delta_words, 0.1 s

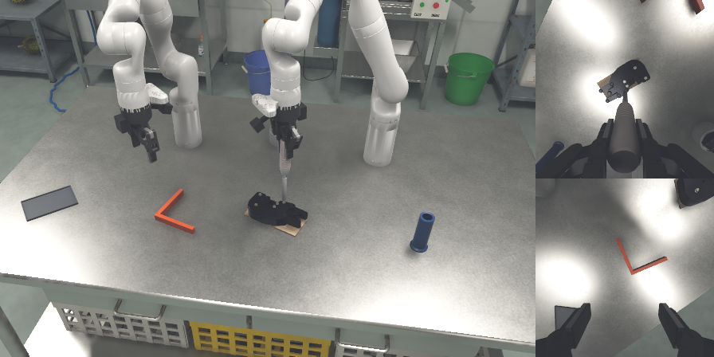R -328 747 1021, -1 100 0, 64 0 -77, 85. L 48 741 1025, 3 100 0, -48 1 88, 30. Camera 978, 0 64 77, 100 0 0

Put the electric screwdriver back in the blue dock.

L right 7 up 24 near 3 tipaway 0 close 10
